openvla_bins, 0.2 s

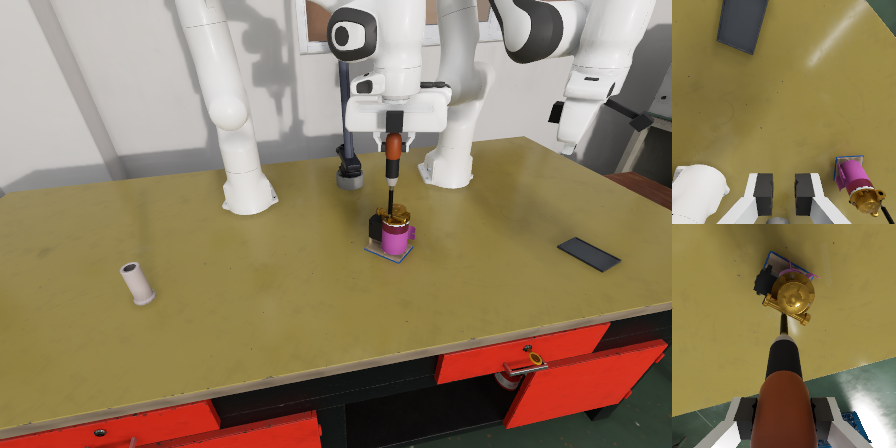R 122 -166 695, 5 83 55, 98 6 -17, 34. L 493 -165 689, 4 83 56, -65 45 -61, 14. Camera 563, -4 -83 -56

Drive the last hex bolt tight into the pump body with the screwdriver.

128 131 130 128 128 128 91 128 128 128 128 128 128 45
